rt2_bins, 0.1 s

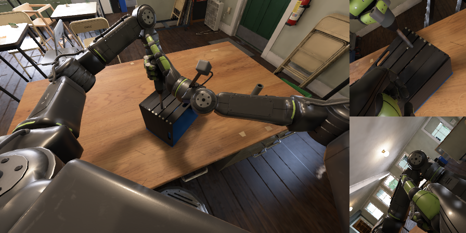R 370 251 400, -34 94 10, 93 32 16, 0, tips 64 95 80, 22 34 63, 6 32 58, -12 29 54, -28 42 70. L 513 273 236, 14 26 -96, 46 84 30, 2, tips 17 -34 106, 18 -60 108, 6 -43 74, -10 -40 66, -22 -39 59. Base. Camera 93 27 610, 56 20 -81, 35 -94 0

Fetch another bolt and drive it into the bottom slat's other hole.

0 128 128 128 128 128 128 255 128 128 128 128 128 128 128 128 128 128 128 128 128 128 128 128 128 128 128 128 128 250 128 128 128 128 128 128 128 128 128 128 128 128 128 128 128 128 128 128
